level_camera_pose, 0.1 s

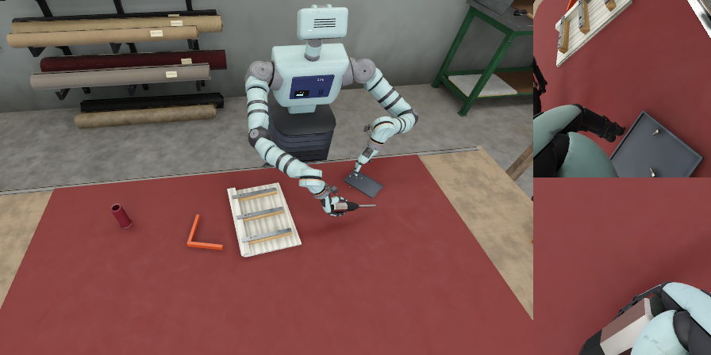R 303 882 639, 92 34 20, -23 88 -42, 26, tips 7 21 104, 19 59 105, 3 59 104. L 431 911 869, 23 97 11, 73 -24 63, 81, tips 13 10 103, 18 -86 105, 4 -89 106. Base. Camera 981, 1 75 66, 100 -1 0
R576721410592534520477588458026t500500500i500500500m500500500 L608728467523597511573476563081t500500500i500500500m500500500 B500500500

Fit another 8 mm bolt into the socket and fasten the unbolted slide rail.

R576720410592534520477588458010t506520494i498482494m500494498 L608728467523597511573476563070t500500501i496497499m500541485
